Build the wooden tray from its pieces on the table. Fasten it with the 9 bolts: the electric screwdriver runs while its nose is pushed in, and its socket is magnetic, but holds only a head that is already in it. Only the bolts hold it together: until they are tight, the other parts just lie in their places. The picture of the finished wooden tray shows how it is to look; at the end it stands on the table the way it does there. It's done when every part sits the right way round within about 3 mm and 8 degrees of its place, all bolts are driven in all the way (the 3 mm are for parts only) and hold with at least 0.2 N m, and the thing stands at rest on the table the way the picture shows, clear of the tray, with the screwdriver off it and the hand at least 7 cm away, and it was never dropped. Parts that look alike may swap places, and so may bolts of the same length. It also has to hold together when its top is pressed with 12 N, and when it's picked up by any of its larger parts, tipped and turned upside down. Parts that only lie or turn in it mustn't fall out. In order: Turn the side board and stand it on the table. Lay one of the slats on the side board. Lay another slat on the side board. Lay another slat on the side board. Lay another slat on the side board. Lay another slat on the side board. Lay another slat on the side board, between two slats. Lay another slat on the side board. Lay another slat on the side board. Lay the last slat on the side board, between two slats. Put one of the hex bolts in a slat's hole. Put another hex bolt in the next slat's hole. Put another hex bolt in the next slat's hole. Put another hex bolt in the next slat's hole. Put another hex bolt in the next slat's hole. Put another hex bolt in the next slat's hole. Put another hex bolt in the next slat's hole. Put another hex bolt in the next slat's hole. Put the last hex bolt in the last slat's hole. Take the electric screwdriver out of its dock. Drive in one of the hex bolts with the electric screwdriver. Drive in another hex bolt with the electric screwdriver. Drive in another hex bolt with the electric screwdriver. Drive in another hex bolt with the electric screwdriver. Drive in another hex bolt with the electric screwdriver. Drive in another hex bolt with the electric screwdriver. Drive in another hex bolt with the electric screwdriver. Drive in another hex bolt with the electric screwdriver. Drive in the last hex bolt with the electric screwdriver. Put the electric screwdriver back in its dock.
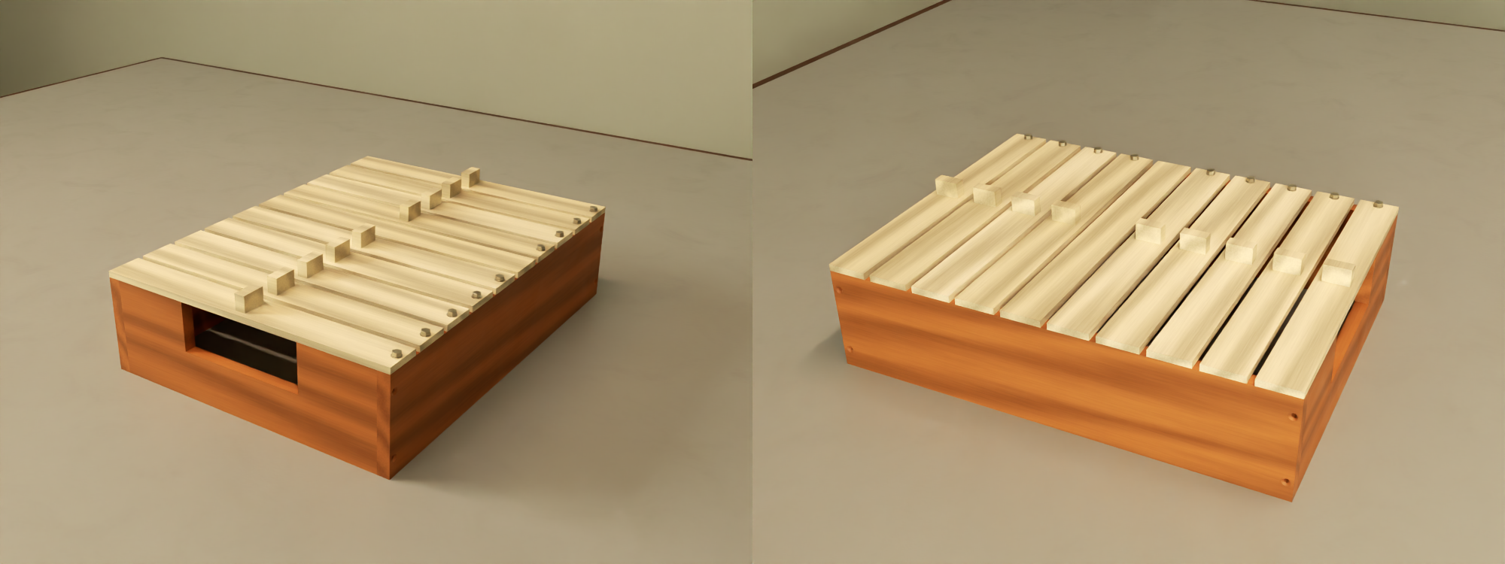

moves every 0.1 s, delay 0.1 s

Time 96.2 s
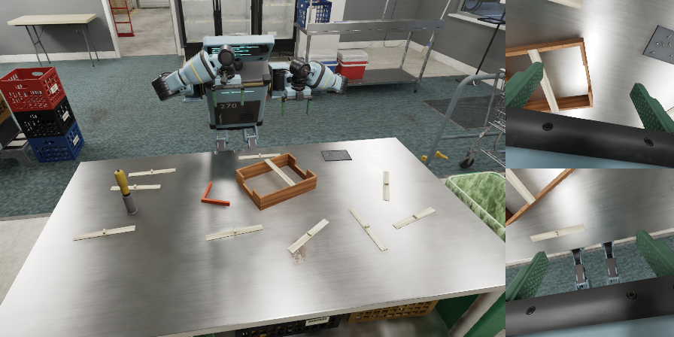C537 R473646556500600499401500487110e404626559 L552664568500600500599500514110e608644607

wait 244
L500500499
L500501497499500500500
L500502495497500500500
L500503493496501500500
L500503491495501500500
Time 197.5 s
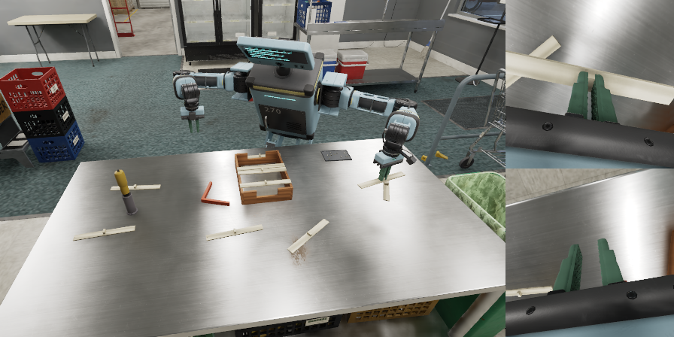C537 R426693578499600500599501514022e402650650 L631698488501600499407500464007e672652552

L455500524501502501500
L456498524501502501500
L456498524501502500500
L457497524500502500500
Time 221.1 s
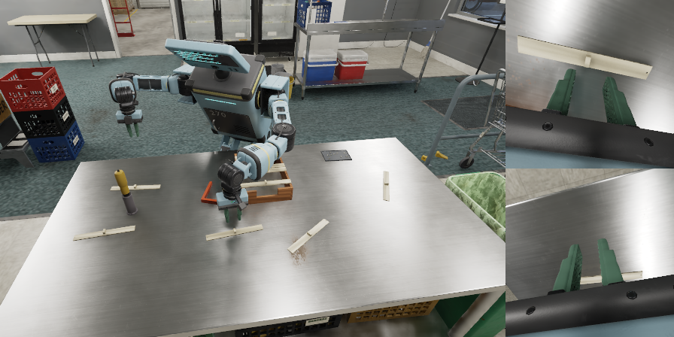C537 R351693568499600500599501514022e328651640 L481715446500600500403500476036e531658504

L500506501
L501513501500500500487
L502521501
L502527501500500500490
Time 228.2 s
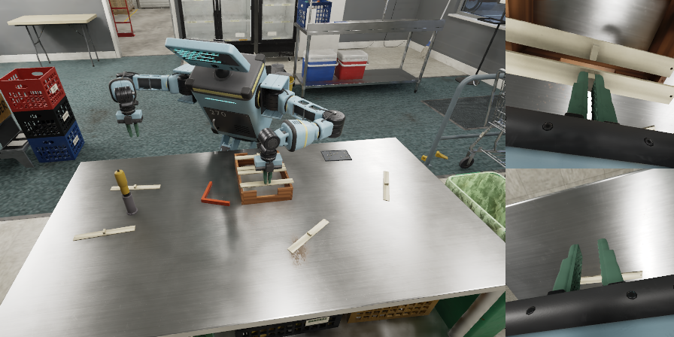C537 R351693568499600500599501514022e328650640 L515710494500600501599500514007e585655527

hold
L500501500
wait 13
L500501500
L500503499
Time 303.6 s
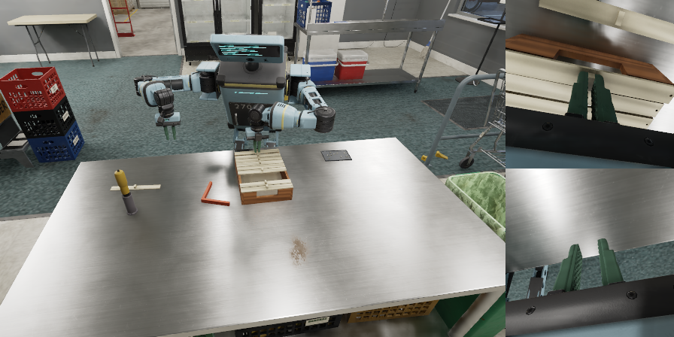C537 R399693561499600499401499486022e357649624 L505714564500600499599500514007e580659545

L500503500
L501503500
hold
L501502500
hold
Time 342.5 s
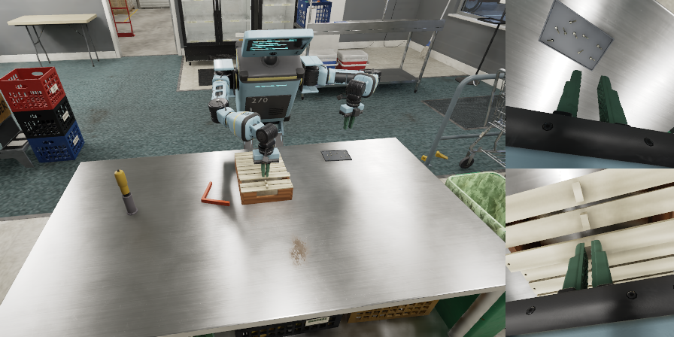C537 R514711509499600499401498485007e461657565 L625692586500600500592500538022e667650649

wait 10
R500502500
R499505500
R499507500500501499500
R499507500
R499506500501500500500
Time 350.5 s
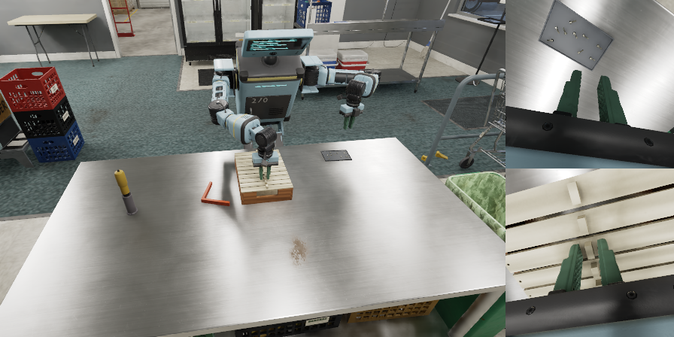C537 R513714509499600500401499486021e460658565 L625692585500600500592500538022e667650649

R496467503500501500504
R485467512500503500500
R473473520500506500497
R463485525500508500500
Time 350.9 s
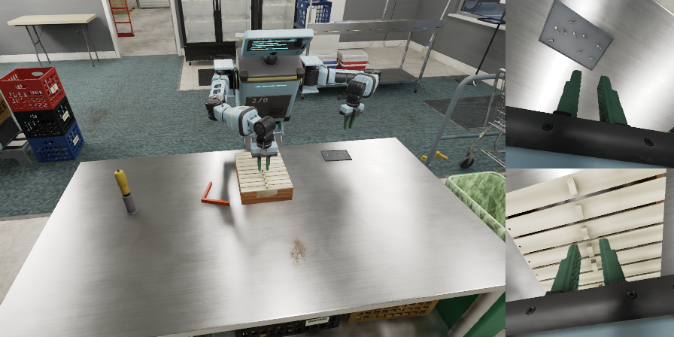C537 R509700513499600499401499489025e450652566 L625692585500600500592500538022e667650649

R458495528501508500500
R457499529501508500500
R458498530501509500500
R459497530501509500500
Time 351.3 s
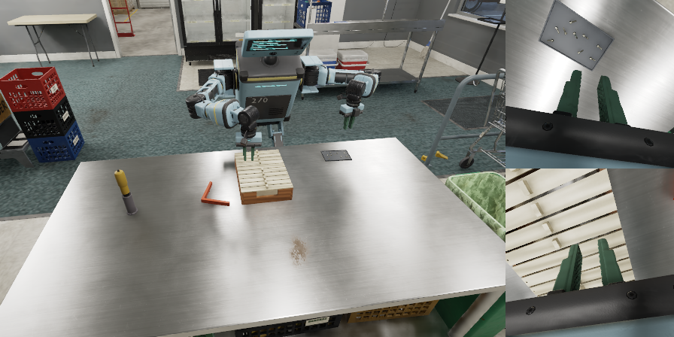C537 R491697525500600499400500502022e427653572 L625692585500600500592500538022e667650649

R459497530501508500500e456497522
R458497530501508501500
R458497530501509501500
R458496530501509500500
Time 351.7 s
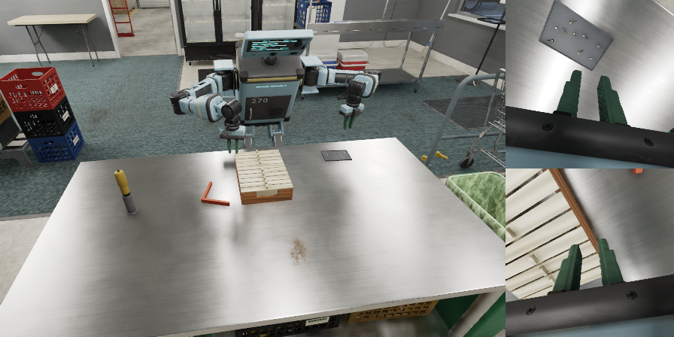C537 R473696538499600499401499515022e408652583 L625692585500600500592500538022e667650649

R458497531501509500500
R457497530500509500500
R458497529500508500500
R464497527501507500500
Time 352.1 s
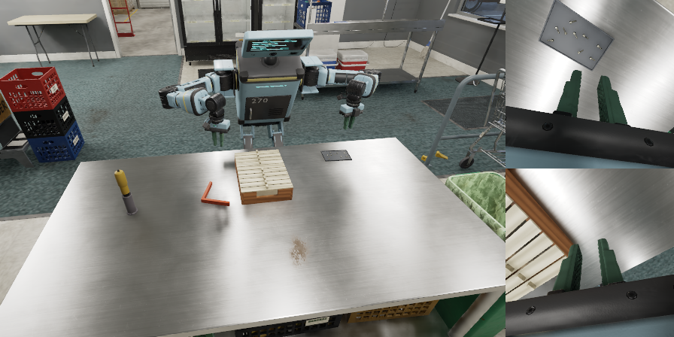C537 R454694551499600499404500528022e392652600 L625692585500600500592500538022e667650649

R470498523501506500500
R479498515501505500500
R488499509
R494500504500501501500
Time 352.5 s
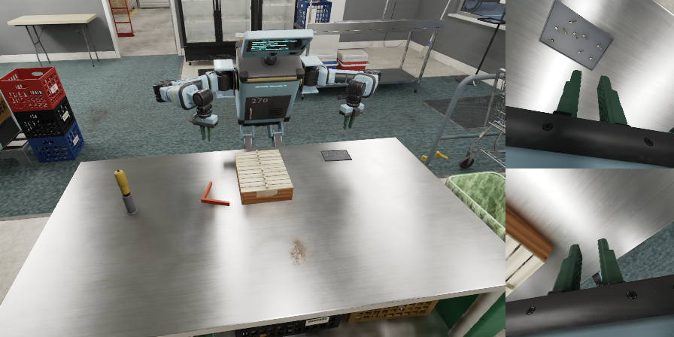C537 R442693560500600499407500536022e385651611 L625692586500600500592500538022e667650649

hold
R500500500
hold
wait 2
B501499502
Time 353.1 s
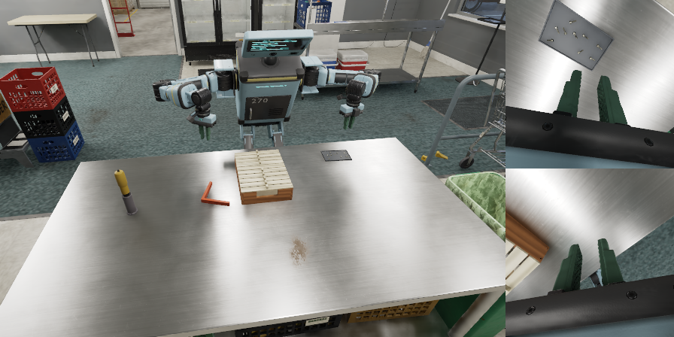C537 R441693561499600499407499537022e385651611 L625692586500600500592500538022e667650649

B503496513
B506490529
B508486542
B508485543
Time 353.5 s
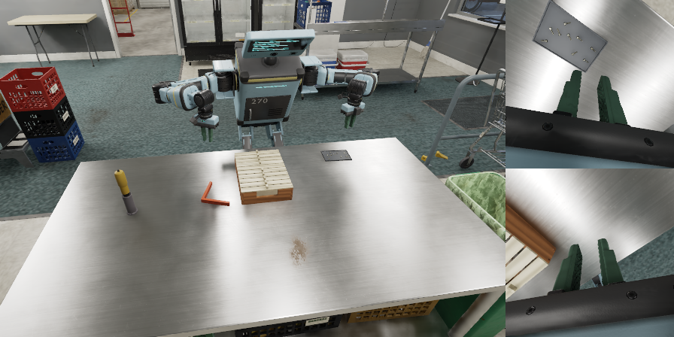C537 R447693552499600499404499529022e387651598 L628692591500600500589500546022e665650658

B506489531
B503496513
hold
hold
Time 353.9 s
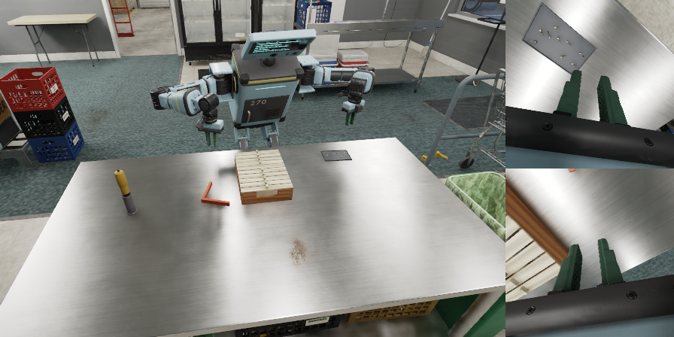C537 R452693546499600499403499524022e389651589 L630692595500600500586500551022e663650664

hold
hold
hold
hold
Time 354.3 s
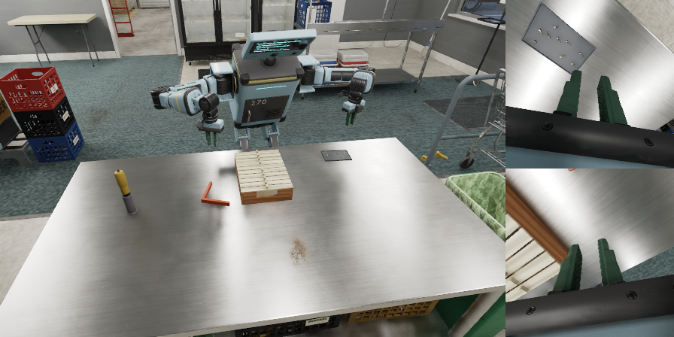C537 R452693547499600499403499524022e389651589 L630692595500600500586500550022e663650664

hold
hold
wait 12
L499501500500500500505
L497502499
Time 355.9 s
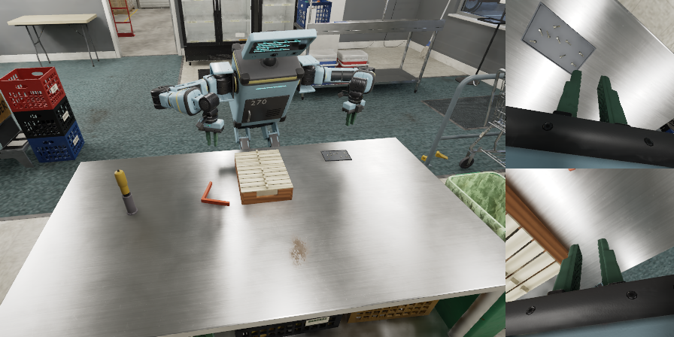C537 R452693547499600499403499524022e389651589 L630693595500600500586500551024e663650664

L494504498500501500517
L490508496500502500500
L487511494500503500520
L485512493500503500500
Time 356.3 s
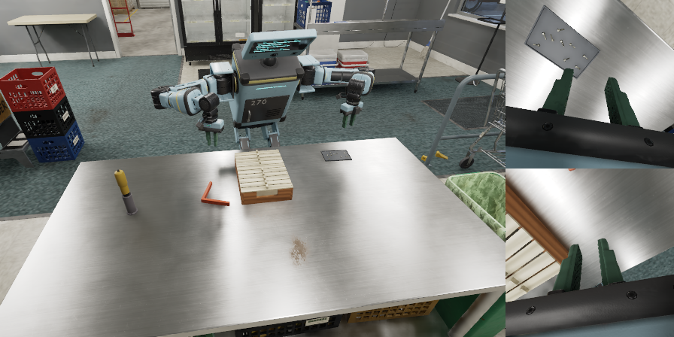C537 R452693547499600499403499524022e389651589 L626696594500600500588500548055e663651661

L484513494500503500525
L483514494500503500500
L482515493500503500525
L482516492500503500500
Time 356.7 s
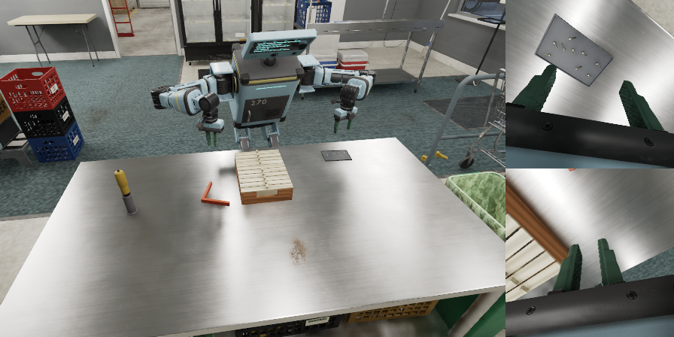C537 R452693547499600499403499524022e389651589 L618702591500600500590500544094e662654654

L484520493500503501516
L489525495
L494524498500501500500
L497518500
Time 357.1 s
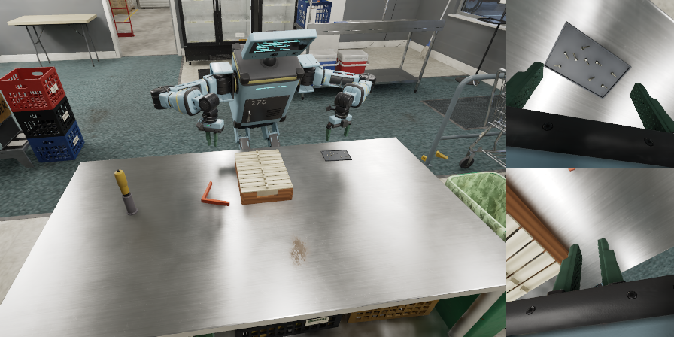C537 R452693547499600499403499524022e389651589 L613712589500600500591500541110e660658650

L499510500
L500504500
hold
hold
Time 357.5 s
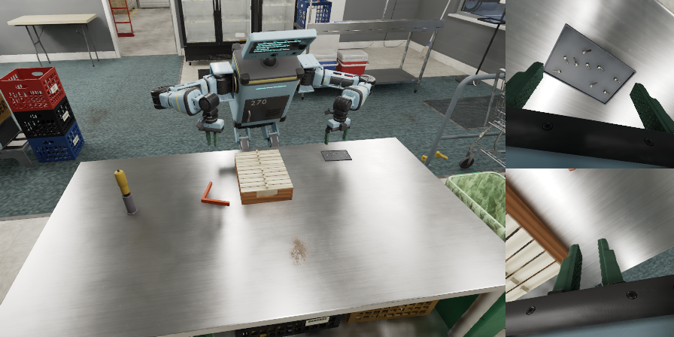C537 R452693547499600499403499524022e389651589 L613715589500600500591500541110e660659650

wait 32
L500500500500499500495
L502501500500496500500
L505504499500491500479
L508508499500484500500e501498504
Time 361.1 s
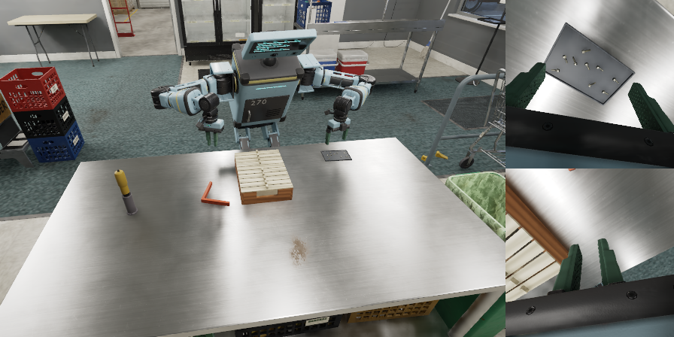C537 R452693547499600499403499524022e389651589 L614715589500600500588500547091e661659650

L511511500500477500475
L514512500500471500500
L515514501500467500470
L515515500500466500500
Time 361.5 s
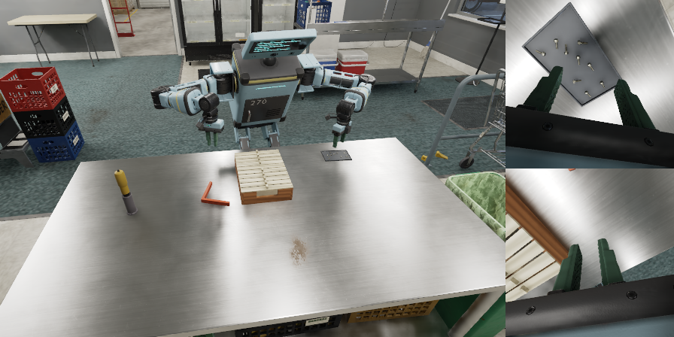C537 R452693547499600499403499524022e389651589 L620721589500600501561500580052e661659653

L514516499500467500475
L513514499500470500500
L512512500500474500492
L509508500500482500500
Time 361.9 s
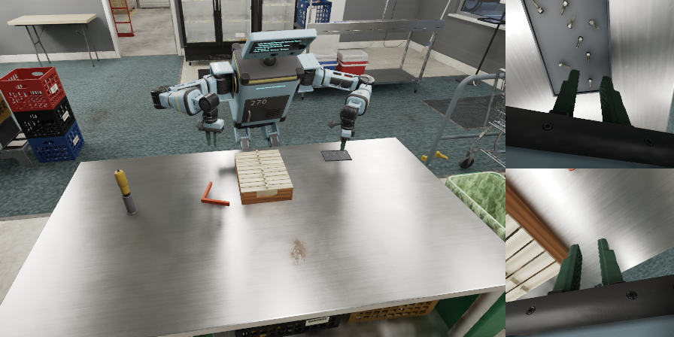C537 R452693546499600499403499524022e389651589 L625727588499600501519499598022e661661656

L505505500499490499500
hold
L500501500500499500500
hold
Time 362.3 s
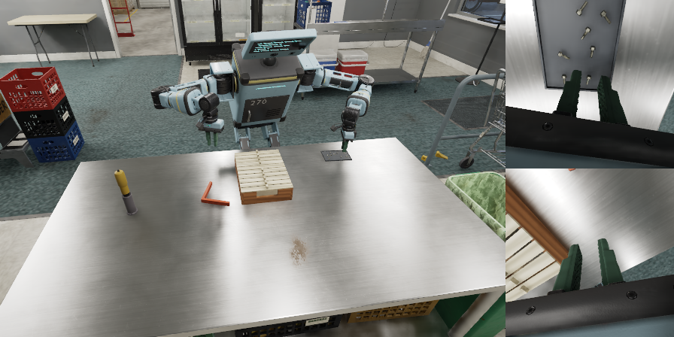C537 R452693547499600499403499524022e389651589 L627728588500600500509500600022e661662657

hold
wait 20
L500501500500500500496
L500503500500501500500
L500505500500501500497
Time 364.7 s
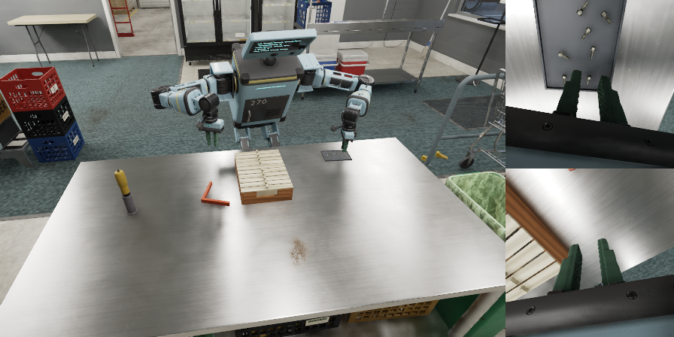C537 R452693547499600499403499524022e389651589 L627729588500600500509500600018e661662656

L500505500500501500500
L500505500500501500496
L500505500
L500505500
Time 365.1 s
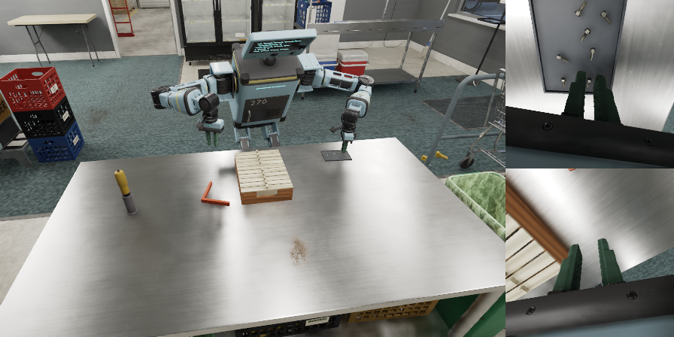C537 R452693547499600499403499524022e389651589 L627731588500600500511500599012e661663656

L500505501
L500505501
L500505500
L500505499
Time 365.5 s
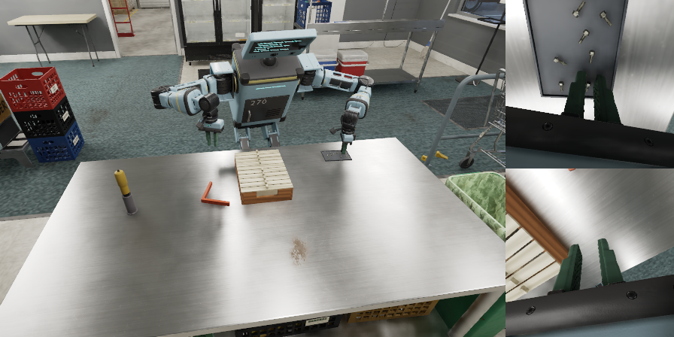C537 R452693547499600499403499524022e389651589 L627733589500600500511500599012e661664656

L501504500
L500500500
hold
hold
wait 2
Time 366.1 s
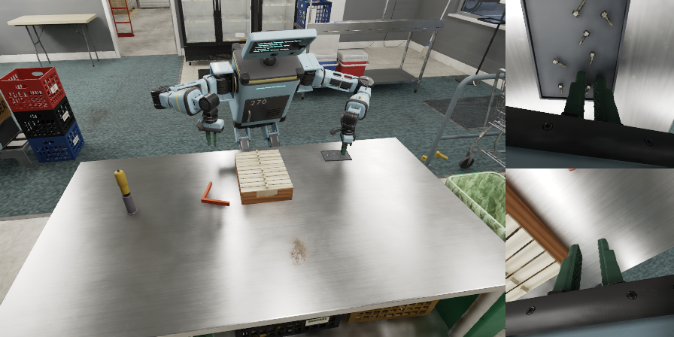C537 R452693547499600499403499524022e389651589 L627734588500600500511500599012e661664656

hold
hold
hold
hold
hold
hold
hold
hold
hold
hold
L500500500500500500488
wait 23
L500495500
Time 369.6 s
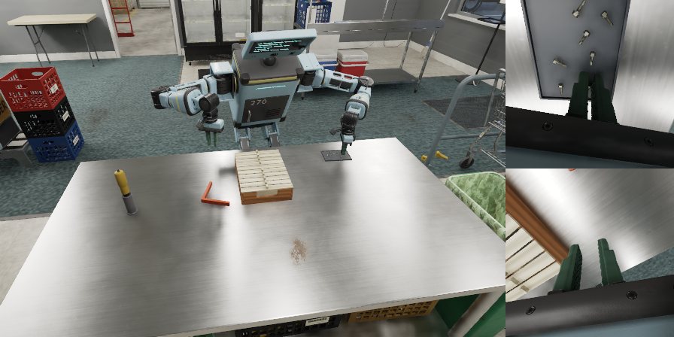C537 R452693547499600499403499524022e389651589 L627734588500600500511500599006e661664656

L500489500
L500478500
L499467501
L493460499500500503500
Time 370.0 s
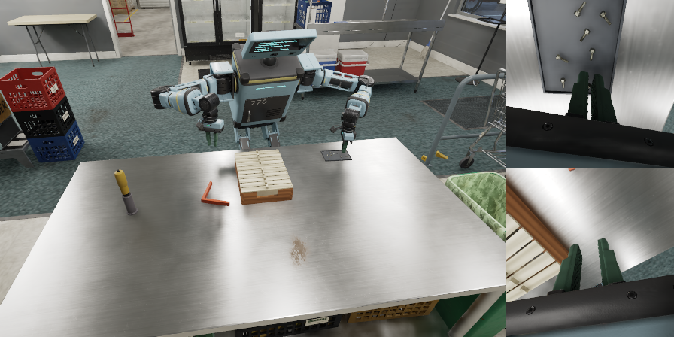C537 R452693546499600499403499524022e389651589 L627727588500600500511500599006e662661657

L486459496500500507500
L473465493500499512500
L460474491500498518500
L452484489500497522500
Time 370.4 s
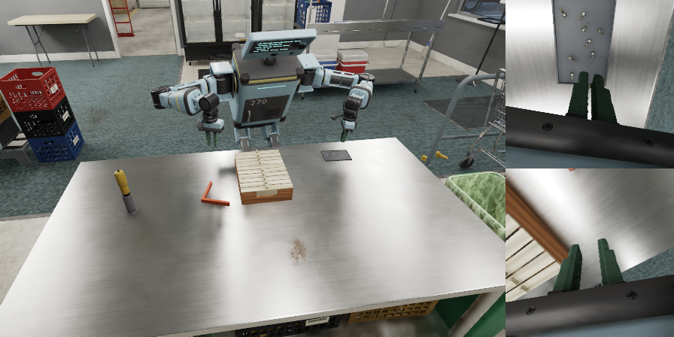C537 R452693547499600499403499524022e389651589 L618710586486599499510502600006e661659654

L448490487499497523500e497504487
L446494487499498524500
L445494487500497524500
L445494488500497524500
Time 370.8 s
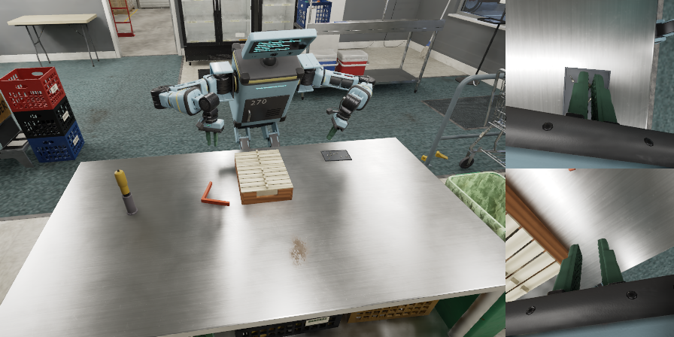C537 R452693547499600499403499524022e389651589 L595706581453588498505505600006e659662648

L446493488500498524500
L448493488500498524500e492518485
L449494487500498524500
L449494488501498524500
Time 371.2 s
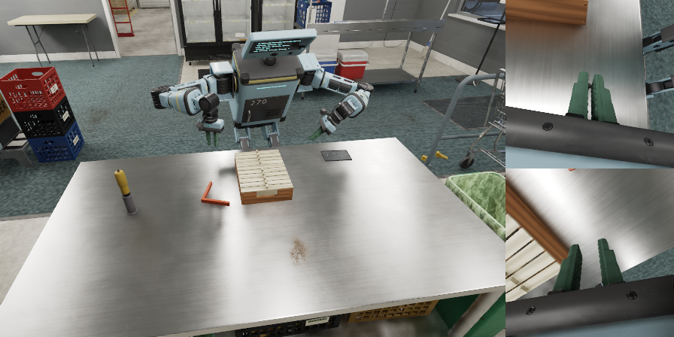C537 R452693547499600499403499524022e389651589 L571703576425566497500505600006e655671640

L448493488501498524500
L449493488501498524500
L450494488501498523500
L454505490501499519500e473535486
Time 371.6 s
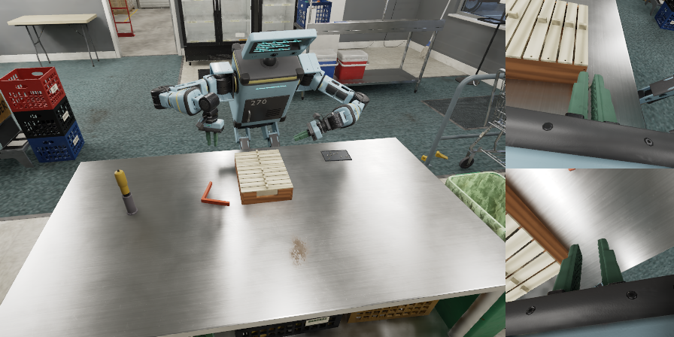C537 R452693547499600499403499524022e389651589 L548699571407536496496501600006e646685633

L459516492500499515500
L472519495500499509500
L486517498
L495511499
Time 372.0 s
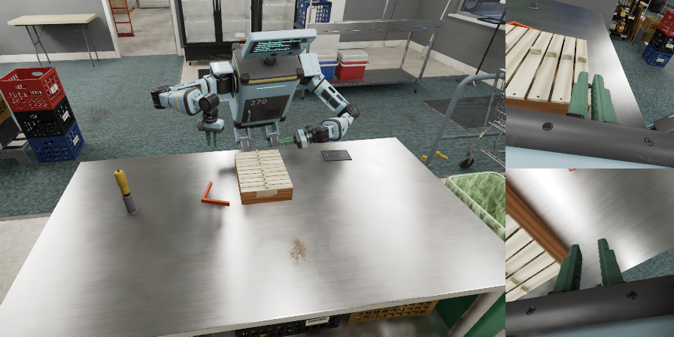C537 R452693546499600499403499524022e389651589 L533705568402517495495500600006e637697630

L498507500
hold
hold
hold
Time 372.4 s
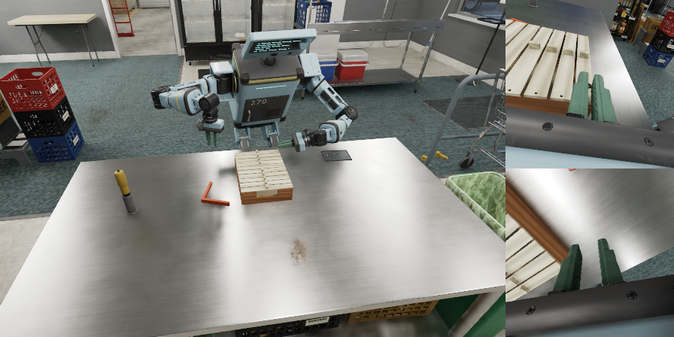C537 R452693547499600499403499524022e389651589 L532708568402518495495500600006e636697630

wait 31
L500502500
L499504500
L499506500
L500506501
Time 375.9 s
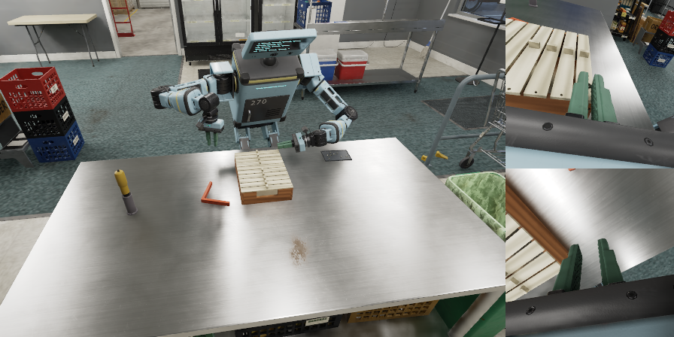C537 R452693547499600499403499524022e389651589 L532709568402518495495500600006e636698630

L500504501
L500503500
L500503499
hold
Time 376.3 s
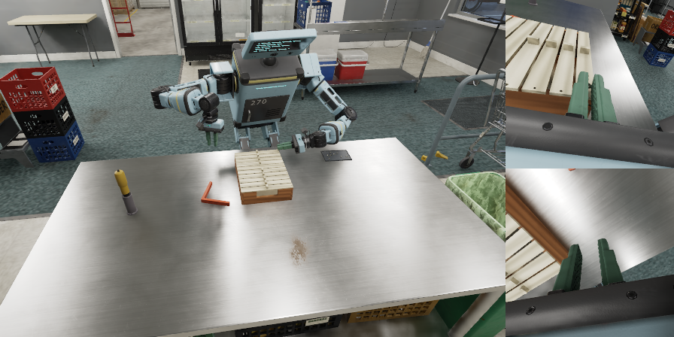C537 R452693547499600499403499524022e389651589 L532711568402518495495500600006e635699630

L500501500
L500502500
L500502500
L501502500
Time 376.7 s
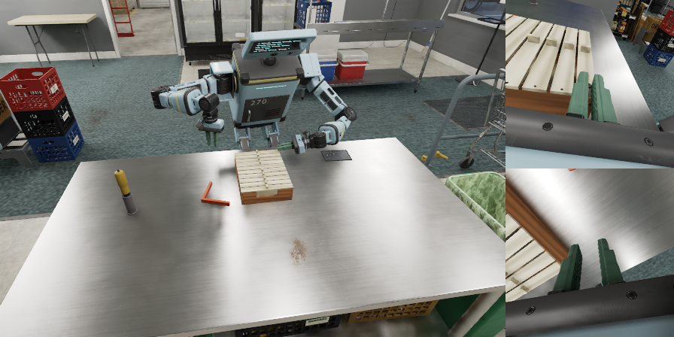C537 R452693547499600499403499524022e389651589 L532712568402518495495500600006e635699630

L500501500
L500502500
L500502500
L500502500
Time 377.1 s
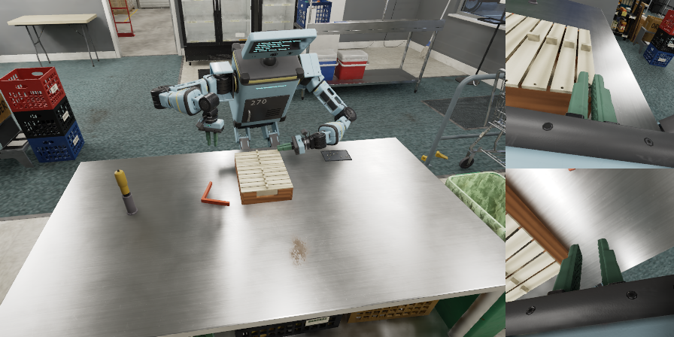C537 R452693547499600499403499524022e389651589 L532712568402518495495500600006e635700630

hold
hold
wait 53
L500500500500500500515
L500500500500500500508
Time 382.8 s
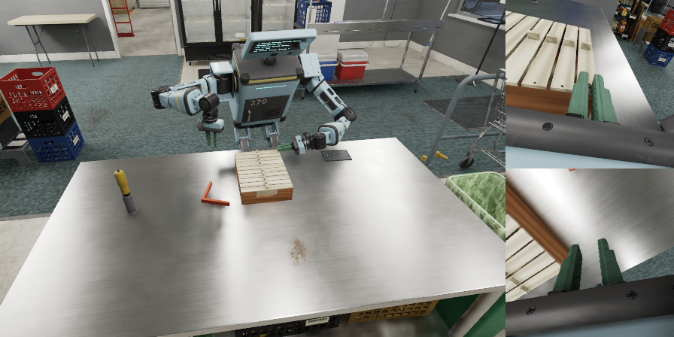C537 R452693547499600499403499524022e389651589 L532713568402518495495500600006e635700630

hold
hold
L502499500
L505495500
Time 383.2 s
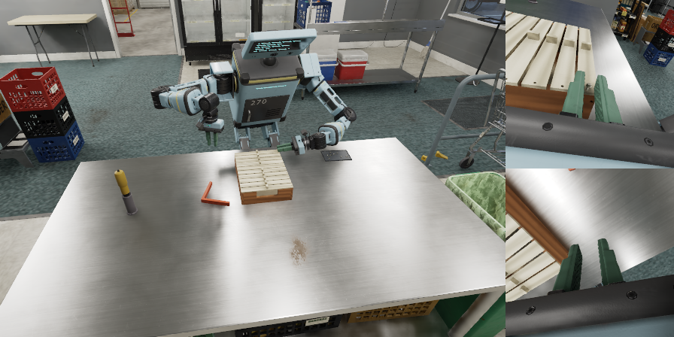C537 R452693547499600499403499524022e389651589 L532713568402518495495500600014e635700631

L510487500500500500504
L516478500
L524473501500500497500
L533475504500500492500e526468506
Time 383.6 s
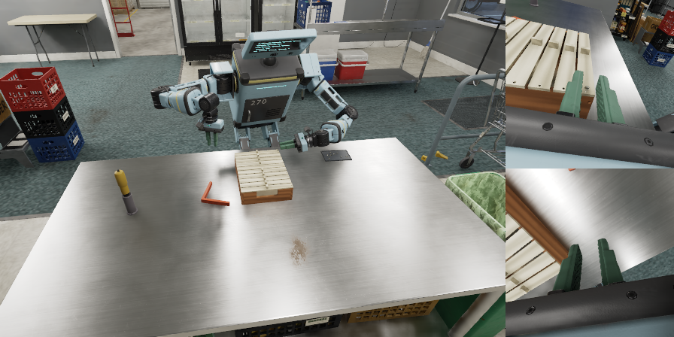C537 R452693546499600499403499524022e389651589 L538706568402518495495500600018e640694632

L541483506500500486500
L547496507500500480500
L550504506501501476503
L552506506501501475500
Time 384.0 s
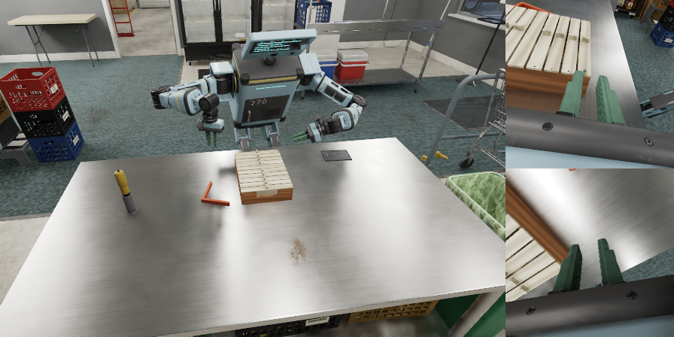C537 R452693547499600499403499524022e389651589 L557700570409542495495501600018e652678637

L553507506501501475500
L553508508501501475500
L553509509501501474500
L553508509501501474500e508478510
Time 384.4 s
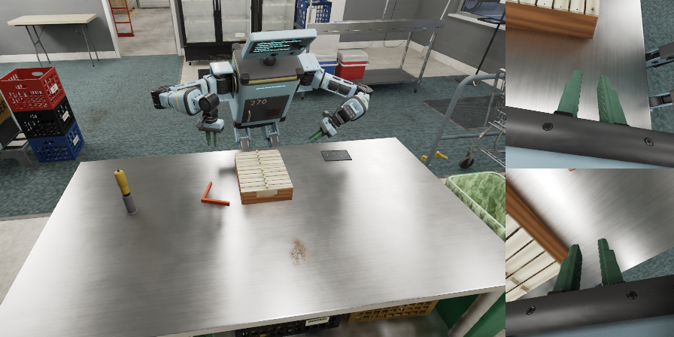C537 R452693547499600499403499524022e389651589 L580703573431573496496502600021e657666643

L554507508501501474500
L555506508501501475500
L556506507502501475500
L555508506502502474500
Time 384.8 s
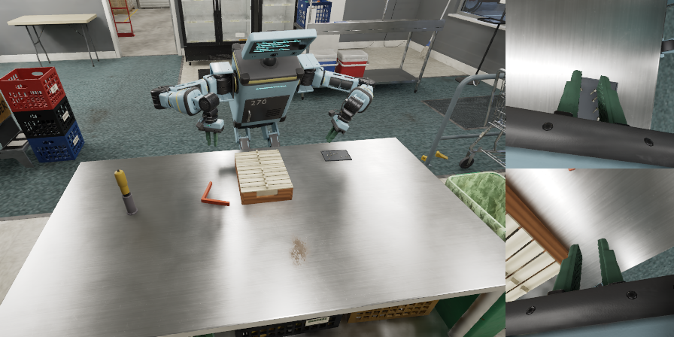C537 R452693547499600499403499524022e389651589 L605706577464593498498502600021e660660647

L551516505501502476500
L543528505501501480500e501499505
L531537504501501486500
L516538501500501492500
